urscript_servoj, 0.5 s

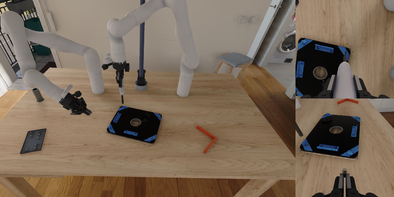R joints -69 58 -59 117 -1 40 106, 411 -296 117, 7 76 -65, 100 -9 0, 3. L joints 62 28 -2 83 1 69 27, 274 -112 234, 0 0 -100, -100 4 0, 30. Camera 1072 28 783, -77 2 -64, 0 100 4
servoj([-1.1979, 1.0202, -1.0256, 2.0467, -0.0141, 0.6948, 1.8537]) # right
rq_move(247) # right
servoj([1.0876, 0.4966, -0.0416, 1.4438, 0.0171, 1.2081, 0.4768]) # left
rq_move(167) # left

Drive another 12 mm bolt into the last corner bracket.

rq_move(255) # right
servoj([1.0322, 0.4847, -0.0568, 1.4361, -0.0071, 1.1691, 0.5554]) # left
rq_move(254) # left
